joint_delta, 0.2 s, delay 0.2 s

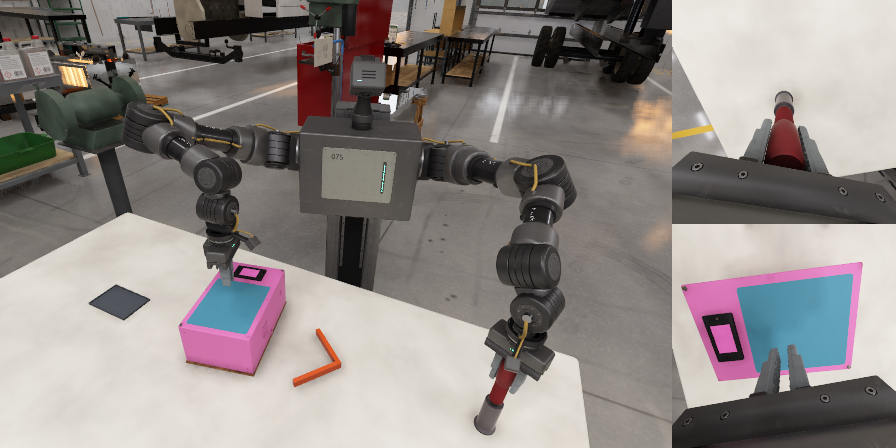R joints 121 45 -120 124 -72 13 -105, 442 -310 196, 0 0 -100, 100 1 0, 12. L joints 110 25 -131 66 -67 29 -94, 643 340 167, 0 0 -100, -71 -71 0, 35. Torso joints 683. Base. Camera 1168 4 838, -85 -5 -53, -9 100 4

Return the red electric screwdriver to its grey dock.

L499500500499501500499522 B500500500
